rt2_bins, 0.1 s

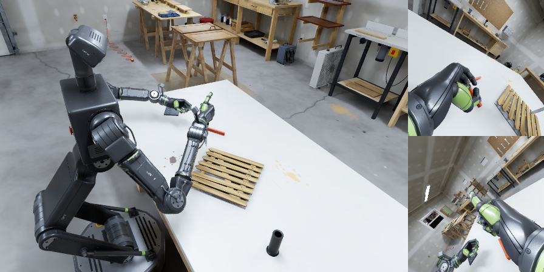R 493 -15 312, 8 100 0, 99 -8 14, 0, tips 68 93 79, 22 38 70, 6 32 59, -11 29 57, -27 38 69. L 536 201 132, 17 -93 -32, -98 -19 3, 0, tips 17 -37 106, 18 -58 108, 7 -43 74, -10 -40 66, -22 -39 59. Base. Camera -56 -1004 942, 41 70 -59, 88 -48 4

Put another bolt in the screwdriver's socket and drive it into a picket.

0 125 124 123 130 127 125 254 128 128 128 128 128 128 128 128 128 128 128 128 128 128 128 129 137 124 143 129 129 254 128 128 128 128 128 128 128 128 128 128 128 128 128 128 128 128 128 128
